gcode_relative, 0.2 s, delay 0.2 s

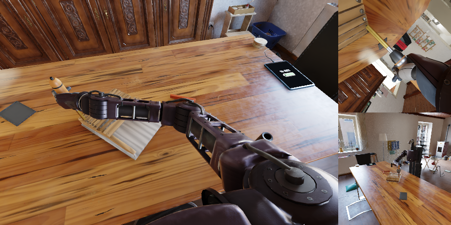R 622 143 192, 100 6 -7, -7 98 -19, 0, tips 16 58 95, 17 62 105, 4 35 103, -10 47 101, -23 57 92. Base. Head -24 53. Camera 120 -31 578, 55 -24 -80, -41 -91 0

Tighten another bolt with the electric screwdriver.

G91 G1 X0.2 Y-0.5 Z-1.0
M100 (thumb) -1.0 -0.5 0.6
M100 (little) 0.9 -0.9 0.0
